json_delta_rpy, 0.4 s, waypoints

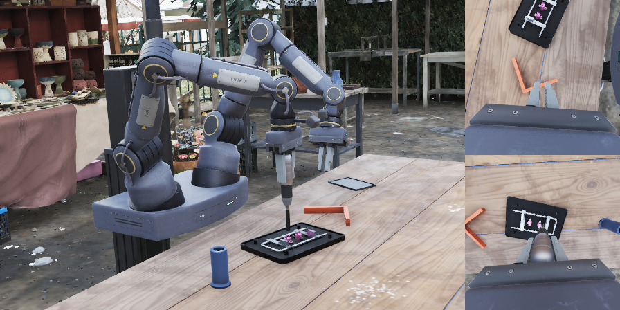R 487 -104 197, 1 -1 -100, 4 -100 1, 35. L 433 207 144, 4 -43 -90, -100 -9 0, 10. Base. Camera 1277 -1398 583, -58 79 -21, 81 58 -6

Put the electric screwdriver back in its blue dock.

{"right": {"position": {"x": -7.1, "y": -93.1, "z": 65.1}, "rotation": {"roll": 0.0, "pitch": 0.1, "yaw": -2.0}, "grip": 0.00}, "left": {"position": {"x": -0.2, "y": -0.1, "z": -0.1}}}
